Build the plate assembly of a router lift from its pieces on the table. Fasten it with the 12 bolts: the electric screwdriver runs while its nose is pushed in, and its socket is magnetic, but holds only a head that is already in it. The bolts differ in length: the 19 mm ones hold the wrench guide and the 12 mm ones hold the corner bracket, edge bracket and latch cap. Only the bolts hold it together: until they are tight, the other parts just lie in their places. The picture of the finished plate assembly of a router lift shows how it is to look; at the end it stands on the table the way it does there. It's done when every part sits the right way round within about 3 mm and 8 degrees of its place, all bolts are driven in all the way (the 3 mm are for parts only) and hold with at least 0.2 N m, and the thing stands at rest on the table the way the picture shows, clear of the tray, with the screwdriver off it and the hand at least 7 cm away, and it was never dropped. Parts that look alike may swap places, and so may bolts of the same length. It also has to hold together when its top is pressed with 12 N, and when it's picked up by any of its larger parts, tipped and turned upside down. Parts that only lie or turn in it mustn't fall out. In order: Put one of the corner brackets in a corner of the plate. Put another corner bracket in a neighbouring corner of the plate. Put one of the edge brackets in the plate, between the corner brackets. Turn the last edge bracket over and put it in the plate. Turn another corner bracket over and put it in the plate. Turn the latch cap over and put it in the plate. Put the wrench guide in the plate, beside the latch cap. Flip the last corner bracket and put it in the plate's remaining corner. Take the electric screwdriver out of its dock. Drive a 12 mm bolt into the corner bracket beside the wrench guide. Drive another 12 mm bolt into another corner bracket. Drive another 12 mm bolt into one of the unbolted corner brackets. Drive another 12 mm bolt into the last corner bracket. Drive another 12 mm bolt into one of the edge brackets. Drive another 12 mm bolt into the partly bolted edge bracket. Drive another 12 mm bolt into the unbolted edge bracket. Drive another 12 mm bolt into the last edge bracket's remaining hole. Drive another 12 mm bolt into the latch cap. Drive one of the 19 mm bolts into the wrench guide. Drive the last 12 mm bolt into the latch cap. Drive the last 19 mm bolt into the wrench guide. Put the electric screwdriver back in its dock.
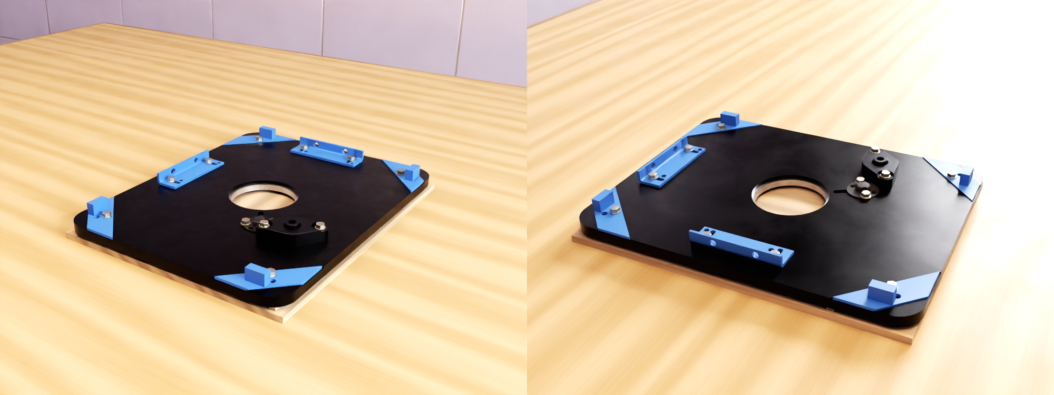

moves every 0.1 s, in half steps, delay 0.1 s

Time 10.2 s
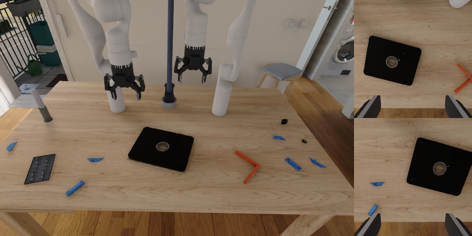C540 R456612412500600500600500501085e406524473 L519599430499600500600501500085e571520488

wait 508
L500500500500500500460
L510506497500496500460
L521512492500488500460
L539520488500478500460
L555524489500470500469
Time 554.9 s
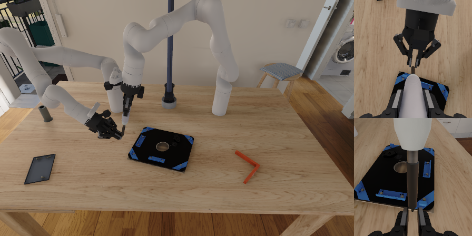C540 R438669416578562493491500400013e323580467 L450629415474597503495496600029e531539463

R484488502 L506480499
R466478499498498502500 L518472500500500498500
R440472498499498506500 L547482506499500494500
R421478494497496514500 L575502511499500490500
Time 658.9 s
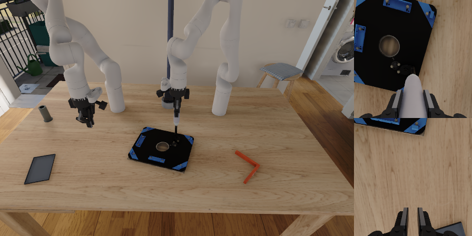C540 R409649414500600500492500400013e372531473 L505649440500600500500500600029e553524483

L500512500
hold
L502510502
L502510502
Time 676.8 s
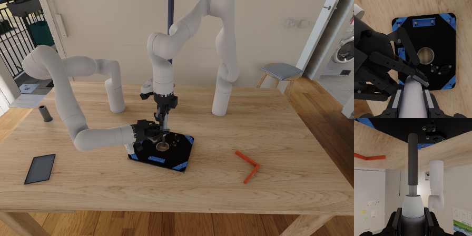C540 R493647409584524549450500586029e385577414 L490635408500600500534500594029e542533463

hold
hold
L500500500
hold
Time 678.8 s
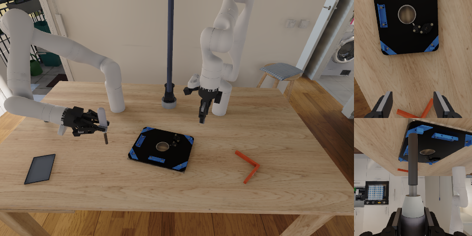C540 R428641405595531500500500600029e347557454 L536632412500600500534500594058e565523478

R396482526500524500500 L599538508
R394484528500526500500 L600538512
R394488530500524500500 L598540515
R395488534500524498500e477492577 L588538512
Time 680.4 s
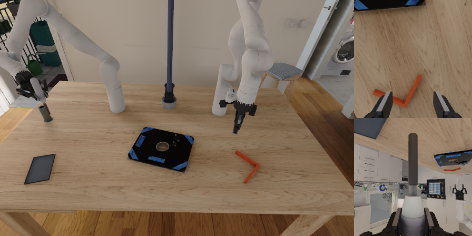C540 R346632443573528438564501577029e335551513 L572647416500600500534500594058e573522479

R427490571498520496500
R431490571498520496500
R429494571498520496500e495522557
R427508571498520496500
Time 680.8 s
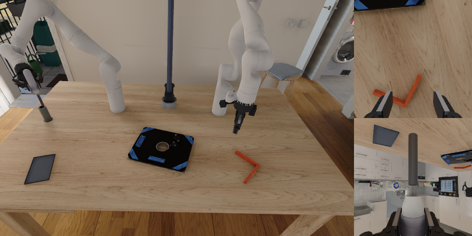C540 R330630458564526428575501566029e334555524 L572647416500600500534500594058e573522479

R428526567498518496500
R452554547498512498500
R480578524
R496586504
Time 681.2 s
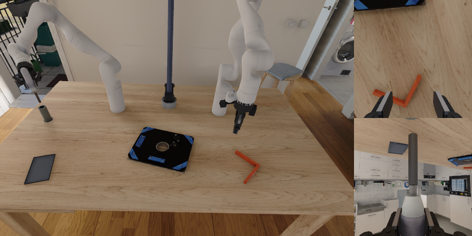C540 R318638470556524421581500558029e330563534 L573647416500600500534500594058e573522479

R498578498
R498568496
R498560498e479542508
R498552500
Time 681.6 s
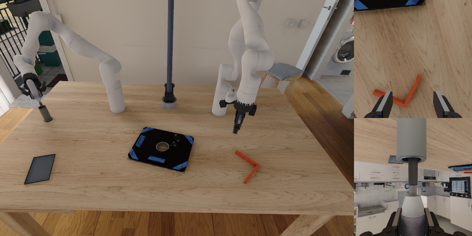C540 R317654471556524421581500558029e324575536 L572647416500600500534500594058e573522479

R500544500
R500534500
R500526498
R500518498
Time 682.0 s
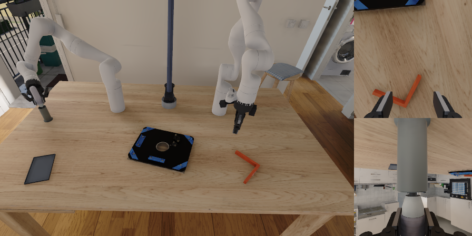C540 R317663471556524421582500558029e320582537 L572647416500600500534500594058e573522479

R500512498
R500508498
hold
R500502500
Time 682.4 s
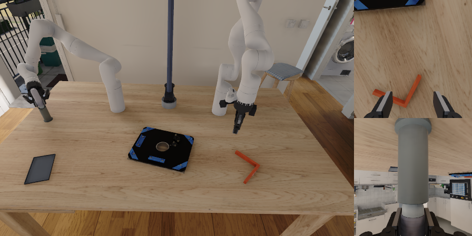C540 R317666470556524421582500558029e319584537 L572647416500600500534500594058e573522479

R500502502
hold
hold
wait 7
R500500500500500500529
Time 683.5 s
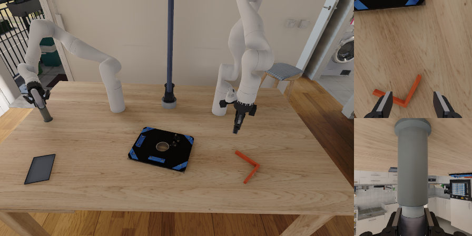C540 R317666470556524421582500558029e319584537 L572647416500600500534500594058e573522479

hold
hold
hold
R496500504
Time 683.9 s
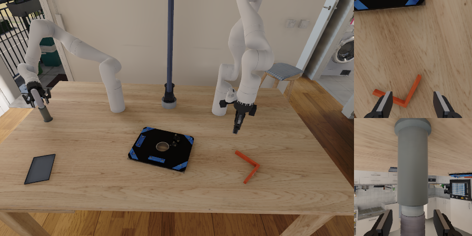C540 R317666470556524421582500558059e319584537 L572647416500600500534500594058e573522479

R489498513
R481494528
R470486545
R463484556
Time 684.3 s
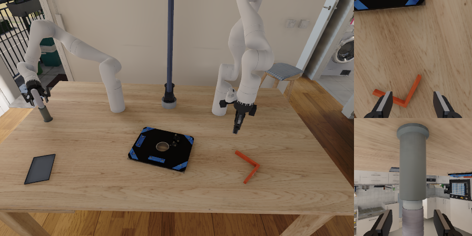C540 R313664476556524421582500558059e319586539 L572647416500600500534500594058e573522479

R461484556
R468488545
R477490532
R488496519
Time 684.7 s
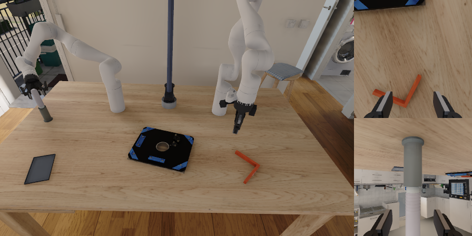C540 R307662485556525421582501558059e319589541 L573647416500600500534500594058e573522479

hold
hold
R500500500
hold
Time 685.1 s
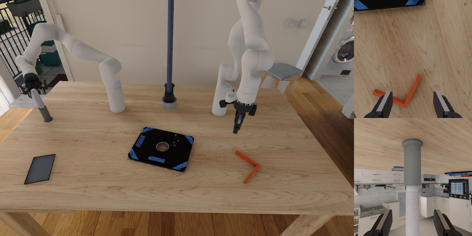C540 R306661487556524421582500558059e319590542 L572647416500600500534500594058e573522479

hold
hold
hold
hold
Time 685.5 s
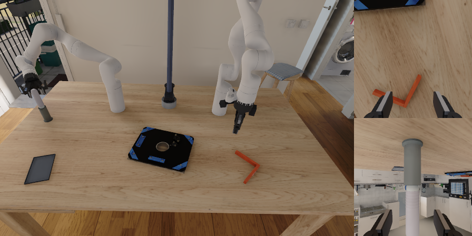C540 R306661487556524421582500558059e319590542 L572647416500600500534500594058e573522479

hold
hold
hold
hold
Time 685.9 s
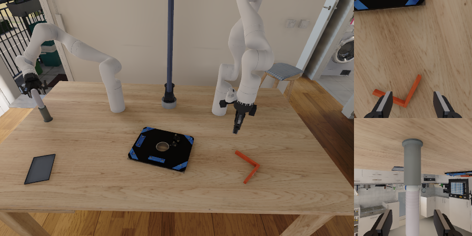C540 R306661487556524421582500558059e319590542 L572647416500600500534500594058e573522479

done
